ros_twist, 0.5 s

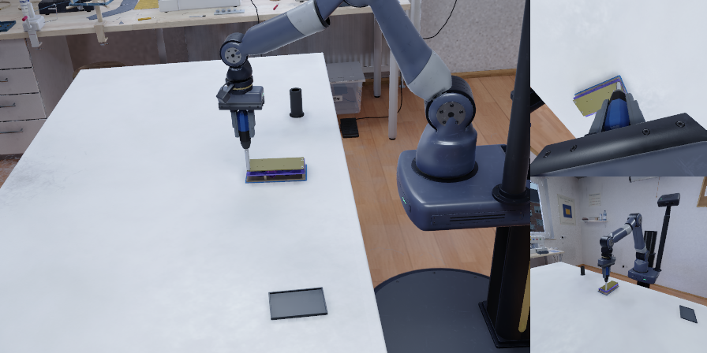R 564 -81 147, 0 0 -100, 99 -16 0, 28. Base. Camera 447 1427 900, 4 -86 -51, -100 0 -8

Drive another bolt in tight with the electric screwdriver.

twist: {linear: {x: 0.000, y: 0.000, z: -0.003}, angular: {x: 0.00, y: 0.00, z: 0.00}}
gripper: {position: 0.000}
cmd_vel: {linear: {x: 0.000, y: 0.000}, angular: {z: 0.000}}
